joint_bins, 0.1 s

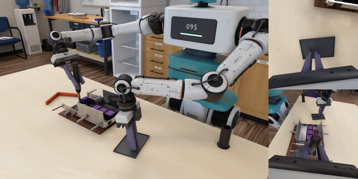R joints 49 71 -44 67 116 -97 -96, 439 -429 159, 0 65 -76, 100 0 0, 30. L joints 61 -7 -70 57 52 -99 168, 482 -25 17, -5 13 -99, -94 -35 0, 11. Torso joints 353. Base. Camera 990 442 577, -67 -61 -42, -67 74 -1

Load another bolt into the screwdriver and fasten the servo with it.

127 128 128 128 128 128 127 0 128 128 128 128 128 128 128 13 128 128 128 128
